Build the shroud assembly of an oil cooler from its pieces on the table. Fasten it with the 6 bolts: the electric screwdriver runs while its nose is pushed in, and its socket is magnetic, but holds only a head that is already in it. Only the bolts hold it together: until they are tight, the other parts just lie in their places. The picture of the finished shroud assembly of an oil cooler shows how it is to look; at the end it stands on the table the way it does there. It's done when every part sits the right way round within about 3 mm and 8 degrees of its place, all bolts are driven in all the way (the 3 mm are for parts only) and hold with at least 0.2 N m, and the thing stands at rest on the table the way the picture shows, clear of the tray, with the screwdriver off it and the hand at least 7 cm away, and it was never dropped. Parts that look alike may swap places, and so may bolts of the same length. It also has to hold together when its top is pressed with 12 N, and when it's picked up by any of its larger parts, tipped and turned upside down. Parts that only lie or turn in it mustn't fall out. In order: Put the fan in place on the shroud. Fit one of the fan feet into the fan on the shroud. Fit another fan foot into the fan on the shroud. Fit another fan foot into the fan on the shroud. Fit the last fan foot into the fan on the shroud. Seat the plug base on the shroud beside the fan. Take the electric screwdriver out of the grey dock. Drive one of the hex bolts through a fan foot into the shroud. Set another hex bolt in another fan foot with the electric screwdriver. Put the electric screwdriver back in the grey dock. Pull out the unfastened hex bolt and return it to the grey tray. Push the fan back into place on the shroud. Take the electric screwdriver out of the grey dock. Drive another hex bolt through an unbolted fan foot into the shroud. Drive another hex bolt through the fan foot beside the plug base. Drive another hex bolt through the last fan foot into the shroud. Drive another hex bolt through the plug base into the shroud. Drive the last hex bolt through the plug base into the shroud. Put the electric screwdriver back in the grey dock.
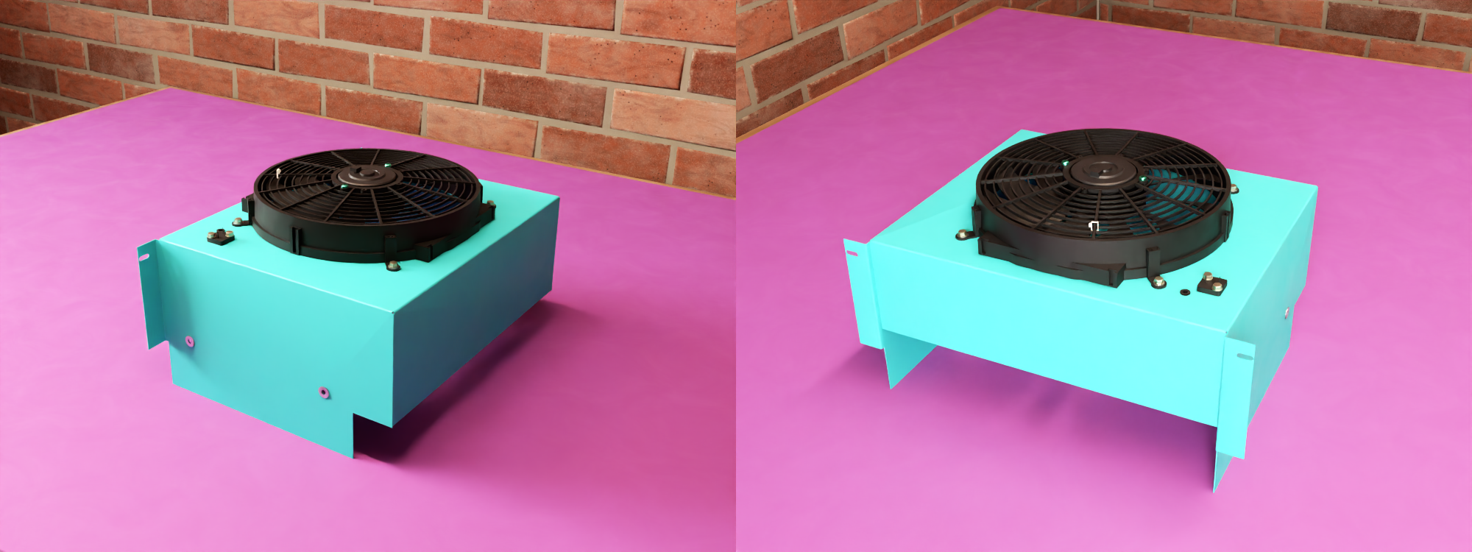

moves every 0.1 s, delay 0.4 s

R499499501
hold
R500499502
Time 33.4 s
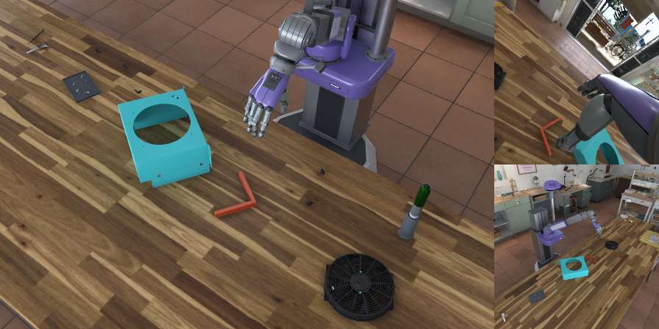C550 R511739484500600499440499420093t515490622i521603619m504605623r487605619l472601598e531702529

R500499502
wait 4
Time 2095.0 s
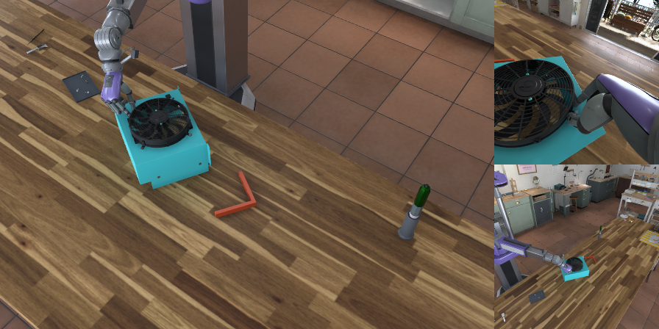C550 R403795551542590493461511409001t515533622i516562622m506536587r491531578l482532571e396746606

hold
Ri499500500
hold
hold
hold
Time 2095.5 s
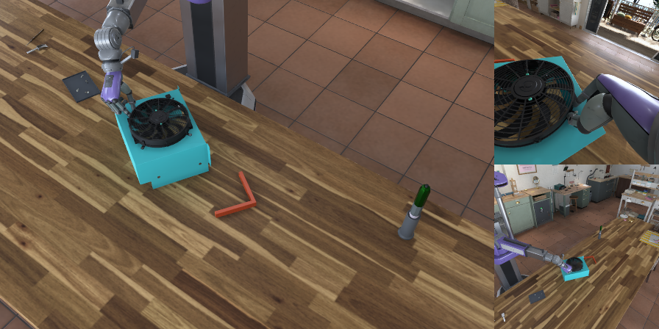C550 R403795551542590493461511409001t515533622i516562622m506536587r491531578l482532571e396746606

Ri500501500
Ri500501500
Ri500501500
Ri500499500
Ri500499500
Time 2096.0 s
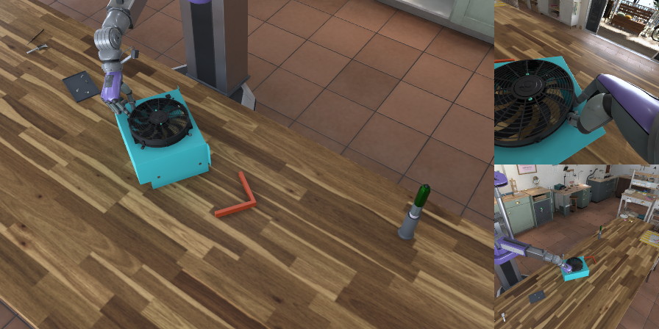C550 R403795551542590493461511409001t515533622i516562622m506536587r491531578l482532571e396746606

hold
hold
hold
hold
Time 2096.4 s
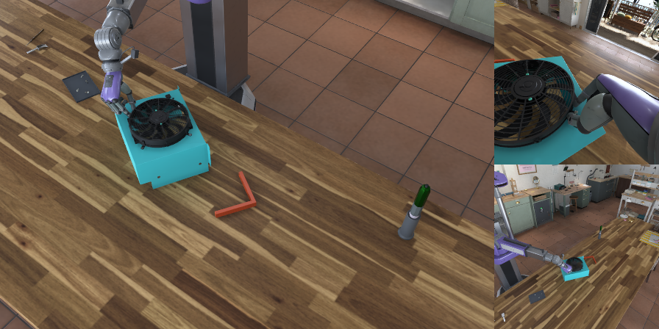C550 R403795551542590493461511409001t515533622i516562622m506536587r491531578l482532571e396746606

hold
hold
hold
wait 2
Ri500501500
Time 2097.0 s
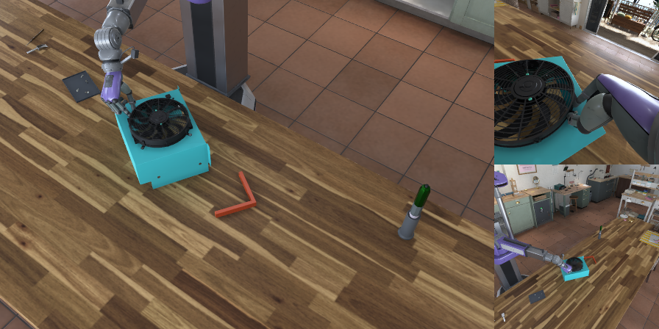C550 R403795551542590493461511408001t515533622i516562622m506536587r491531578l482532571e396746606

hold
hold
hold
hold
hold
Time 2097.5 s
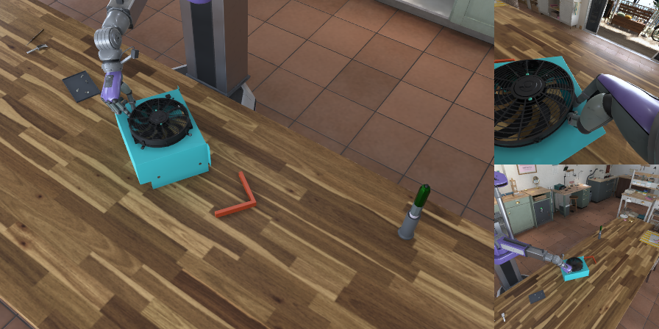C550 R403795551542590493461511408001t515533622i516562622m506536587r491531578l482532571e396746606

hold
hold
hold
hold
hold
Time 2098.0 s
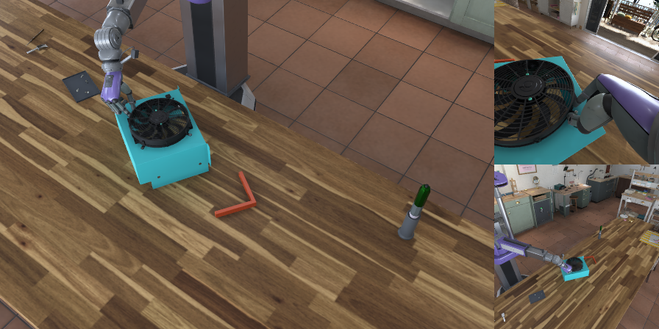C550 R403795551542590493461511409001t515533622i516562622m506536587r491531578l482532571e396746606

hold
hold
hold
hold
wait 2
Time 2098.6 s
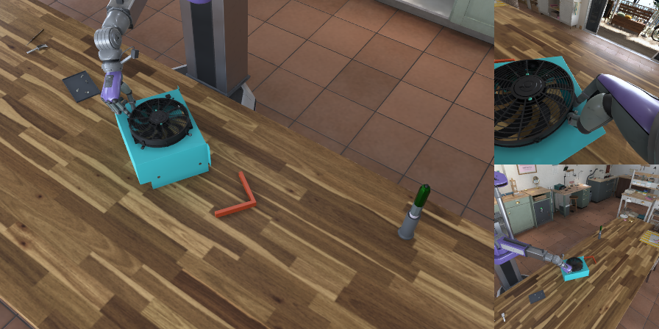C550 R403795551542590493461511409001t515533622i516562622m506536587r491531578l482532571e396746606

Rt500502500i500498500
Rt500505500i501495499
hold
Rt500504500i501496499
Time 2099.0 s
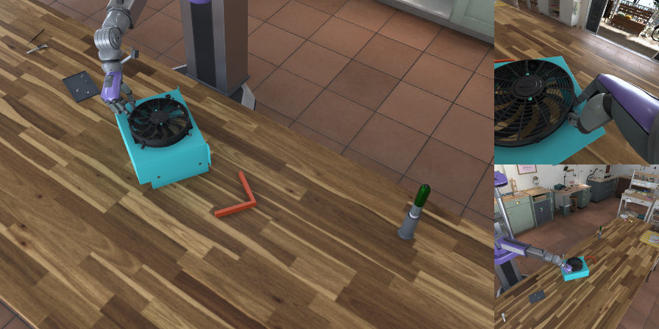C550 R403795551542590493461511409001t515533622i516562622m506536587r491531578l482532571e396746606

Rt500504500
Rt500499500i499502501
Rt501504498i500499500m500500499r501500499l500500499
Rt501509496i501494498m500498496r501499496l501499497
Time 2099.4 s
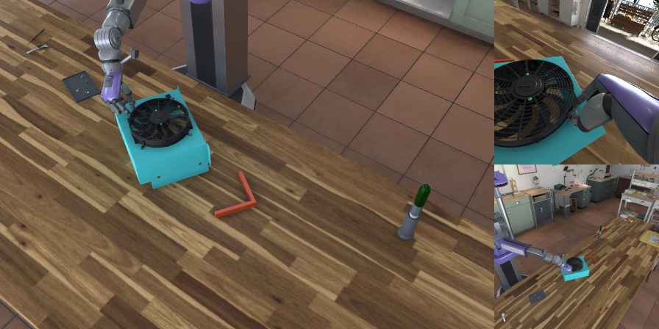C550 R403795551542590493461511409000t515537622i517558621m506536587r491531578l482532571e396746606

Rl502499496
Rt501509497i501493498m500498496r500499496l502499496
Rm501498496r500499496l502499496
Rm501498496r500499496l501499496
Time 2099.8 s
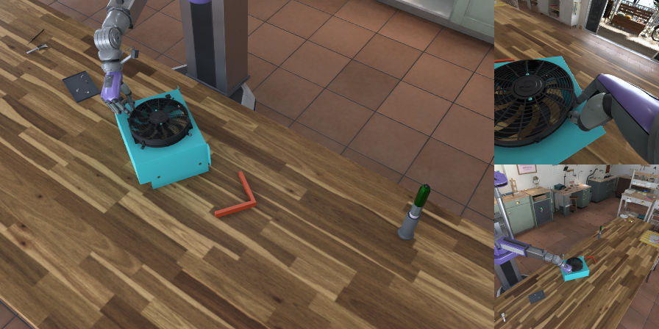C550 R403795552542590493461511409000t515538622i516558622m506536586r491531578l482532570e396746606

Rt503508498m500498496r500499496l501499496
Rm500498496r500499496l501499496
Rm500498496r500499496
Rm500499496r500499496l500500498
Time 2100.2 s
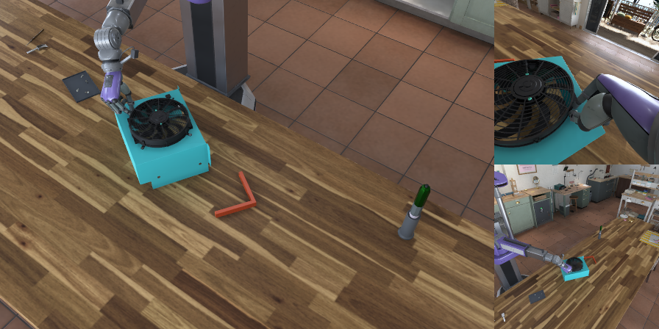C550 R403795552542590493461511409000t514540621i517556621m506535583r492530573l484530565e396746606

Rm500499496r500499496
Rm500499496r500500496l500501499
Rm501499496l500501499
Rm501499496
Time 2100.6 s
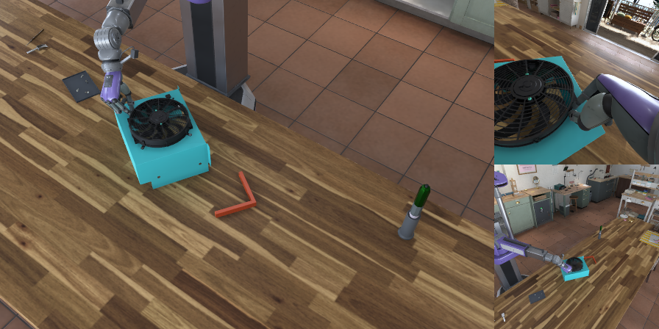C550 R403795552542590493461511409000t514540621i517556621m506534581r492528568l484529560e396746606

Rm500499496r500500497l500501499
Rm500499496
Rt503508497m500499496
Rm500499496
Rm500500496
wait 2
R501498501
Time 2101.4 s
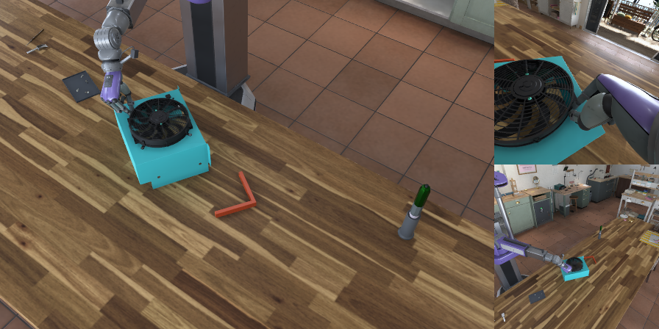C550 R403795552542590493461511408000t514540621i517556621m507532572r492528563l483531557e396746606

hold
hold
hold
hold
Rt504508497
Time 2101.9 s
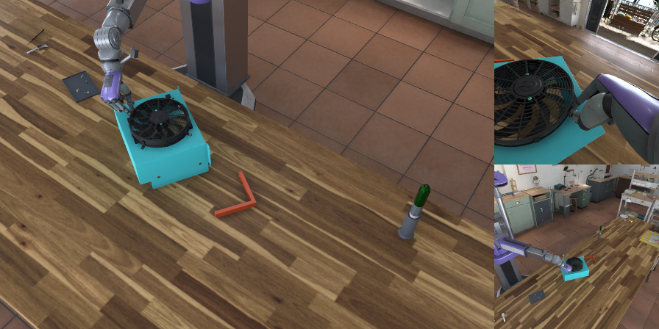C550 R403795552542590493461511409000t514540621i517556621m507533570r492528563l483531557e396746607

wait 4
R501497501
hold
R501497500
hold
Rt505508497
hold
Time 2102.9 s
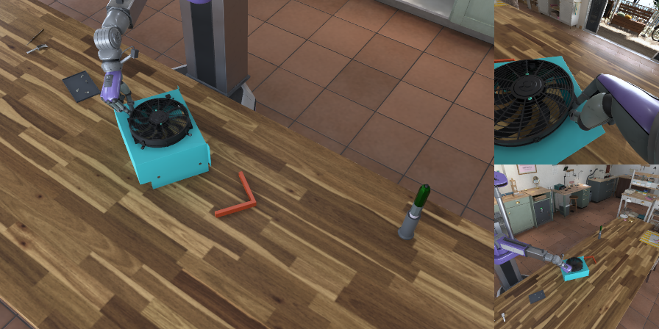C550 R403795552542590493461511409000t514540621i517556621m507533570r492528563l483531557e396746607

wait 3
R501498501
Ri501495499
R501497501
hold
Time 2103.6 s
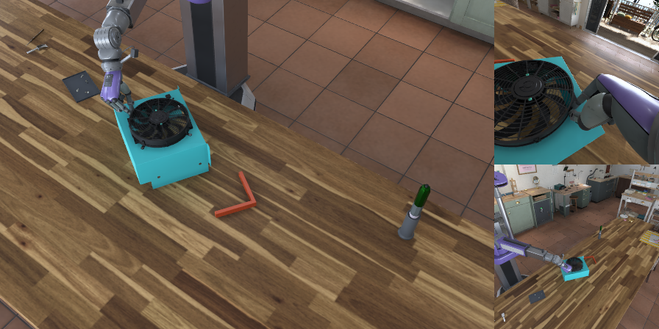C550 R403795552542590493461511409000t514540621i517556621m507533570r492528563l483531557e396746606

hold
hold
Rt506507497
hold
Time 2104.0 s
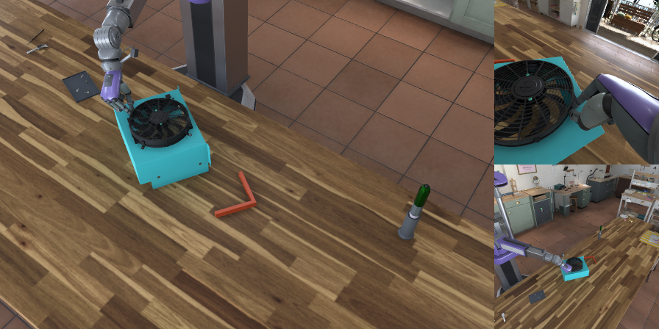C550 R403794552542590493461511409000t514541621i517556621m507533570r492528563l483531557e396745607

hold
hold
hold
hold
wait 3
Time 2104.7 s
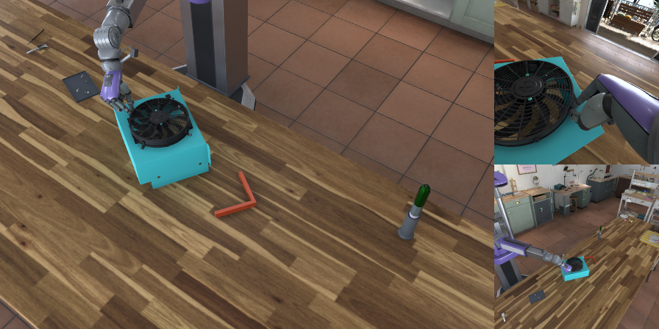C550 R403794552542590493461511409000t515541621i517556621m507533570r492528563l483531557e396745607

hold
hold
hold
R501498500
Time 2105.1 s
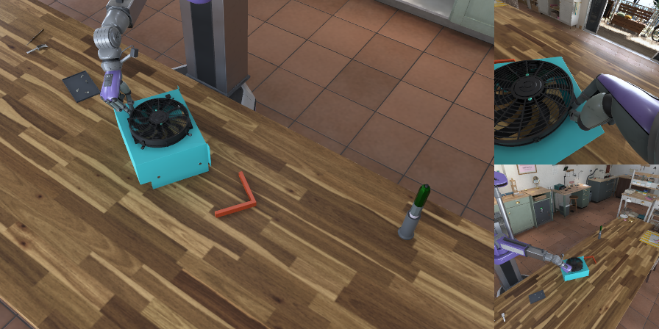C550 R403794552542590493461511409000t515541621i517556621m507533570r492528563l483531557e396745607

hold
hold
hold
hold
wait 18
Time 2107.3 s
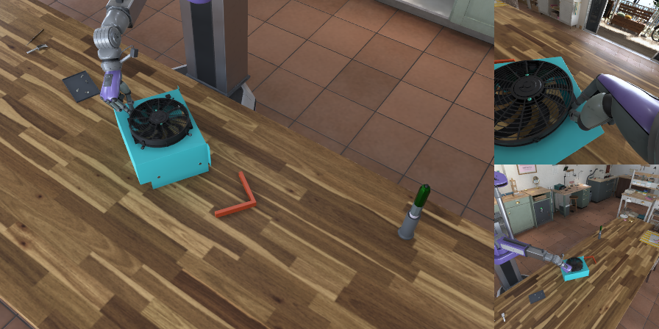C550 R403794552542590493461511409000t515541621i517555621m507533570r492528563l483531557e396745606

hold
R501499501
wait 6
Rt503505498i500497499
Rt501501500i500499500r500500499
Rt500499500i500501500r500499500
Rr500500501
Rt501499499i500501500r500501500
R500499501t501499500i500501500r500501500
Rt502497500i500503501r500500499
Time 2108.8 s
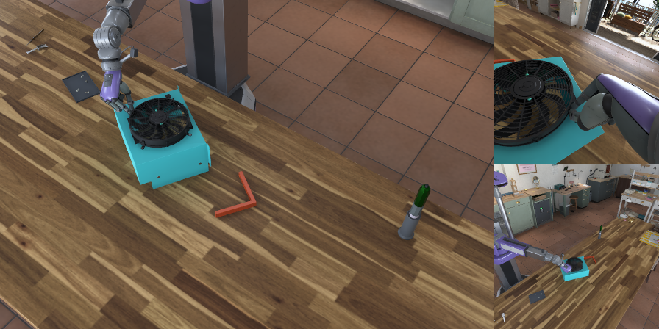C550 R403794552542590493461511409000t514540621i517556621m507533570r492528563l483531557e396745607

Rt502496500i500504501
hold
Rt500499500i500501500
Rt500502500
Rt499501500i499500500m500500503r499501505l500499504
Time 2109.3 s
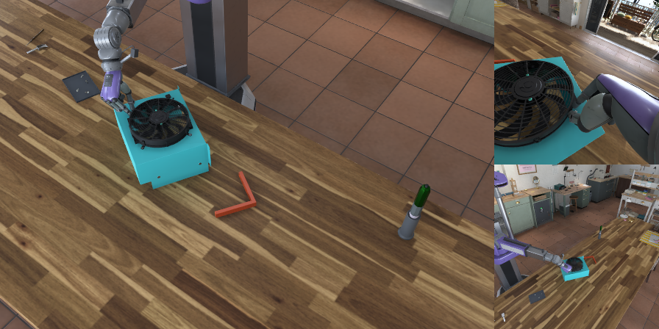C550 R403794552542590493461511408000t515536621i517560622m507533570r493528564l483531557e396746606

Rt499500501m500500508r499501506l499500509
Rm500502512r499502511l499500506
Rt500499501m500502507l500501504
Rt500499500m500503508r500502506l500501502
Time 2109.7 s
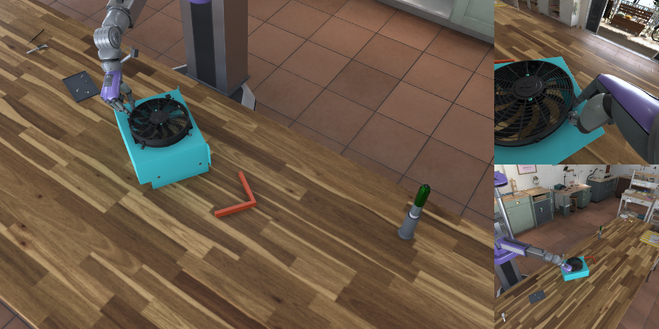C550 R403794552542590493461511408000t516536621i516561622m507533571r492529565l483531558e396746606

R499498501t500497500i500502500m499502506r500501503l500502506
R499496501r500501502
R498494502m500501502l500501504
R497493502
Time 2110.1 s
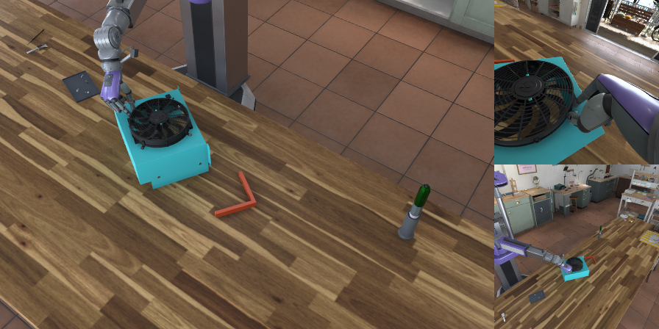C550 R403794552542590493461511409000t515535622i516561622m507535582r491531576l482531565e396746606

R497493502
R499495501
hold
hold
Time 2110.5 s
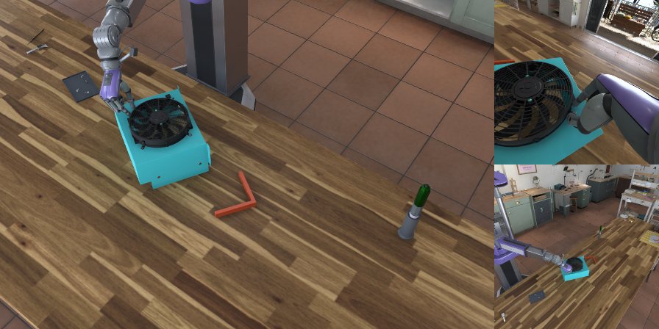C550 R402793552542590493461511409003t515532622i516563622m506536587r491532578l482532570e395744607

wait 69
R498495502
R497490503
R496488503501501503500
R498491502503503506500
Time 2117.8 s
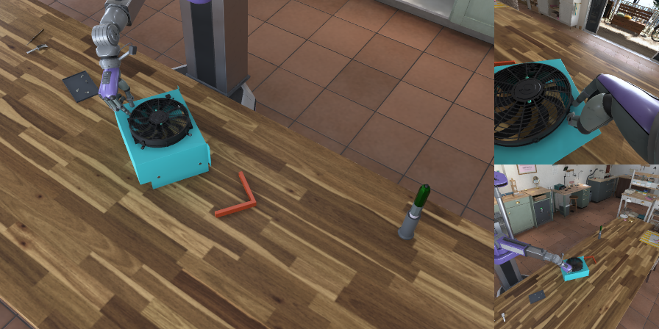C550 R402792552542590493461511409003t515532622i516563622m506536587r491532578l482532570e395743607

R500495501505504510500
R500496501506505512500
R500495502507506514500
R500495502507506514500
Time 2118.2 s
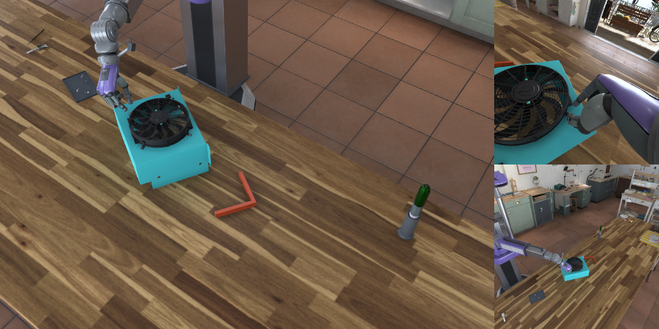C550 R401788552538592494459511410003t515532622i516563622m506536587r491532578l482532570e396740607

R500496502506505513500
R499496501505504510500
R500497501503503506500
hold
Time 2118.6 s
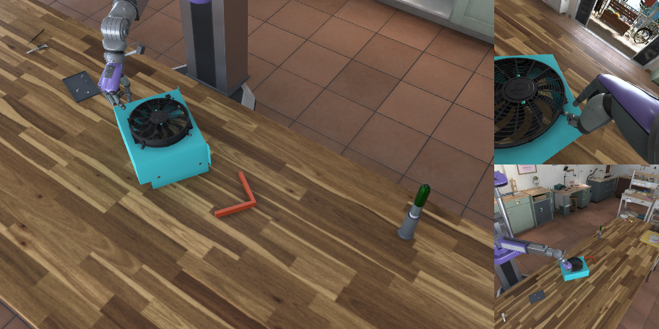C550 R400787553521598500450511414003t515532622i516563622m506536587r491532578l482532570e405736603

hold
hold
hold
hold
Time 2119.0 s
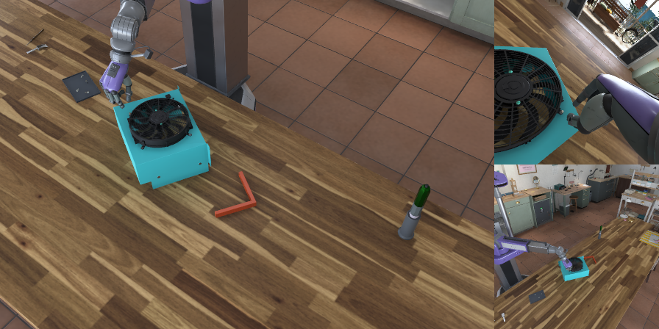C550 R400787553511599505445510417003t515532622i516563622m506536587r491532578l482532570e410734601

Rt500499500i499502500
Rt500491502i499511501
Rt500477503i499525500
Rt500467501i499533497
Rt501468498i501528495
Rt500479497
Ri501507498
hold
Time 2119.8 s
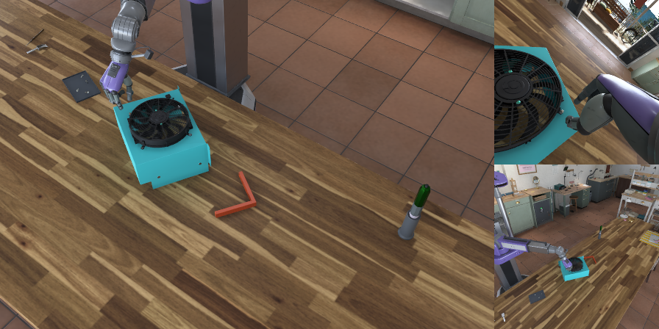C550 R400787553511599505445510417027t515517625i515581623m507536587r491532578l482532570e410734601

hold
Ri500497501
Rt500504500i499484499
R499499502500500501500t500507500i499480492
